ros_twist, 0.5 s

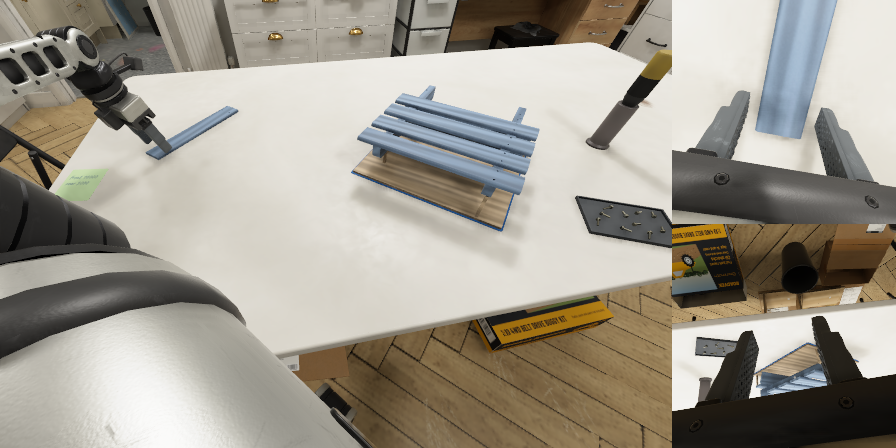R 375 -302 184, 25 43 -87, -86 50 0, 47. L 283 728 27, 25 3 -97, 14 -99 0, 57. Base. Head 39 49. Camera 100 49 398, 51 41 -76, 63 -78 0

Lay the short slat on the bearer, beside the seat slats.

right_twist: {linear: {x: 0.000, y: 0.000, z: 0.000}, angular: {x: 0.00, y: 0.00, z: 0.00}}
right_gripper: {position: 0.047}
left_twist: {linear: {x: 0.000, y: 0.000, z: -0.022}, angular: {x: 0.00, y: 0.00, z: 0.00}}
left_gripper: {position: 0.060}
cmd_vel: {linear: {x: 0.000, y: 0.000}, angular: {z: 0.000}}
head: {pan: 0.00, tilt: 0.00}
